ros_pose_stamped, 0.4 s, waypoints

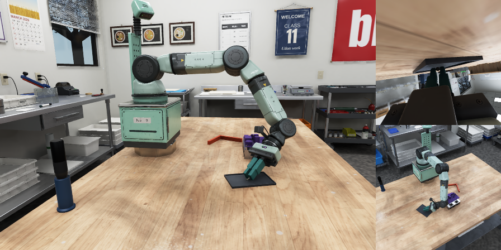R 426 -257 21, -53 -65 -55, 77 -64 0, 9. Camera 391 -1065 372, -21 95 -22, 98 21 -2
pose: {position: {x: 0.4262, y: -0.2571, z: 0.0214}, orientation: {x: 0.796, y: 0.374, z: -0.430, w: 0.203}}
gripper: {position: 0.0090}

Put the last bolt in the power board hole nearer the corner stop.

pose: {position: {x: 0.4260, y: -0.2573, z: 0.0253}, orientation: {x: 0.798, y: 0.371, z: -0.431, w: 0.202}}
gripper: {position: 0.0003}
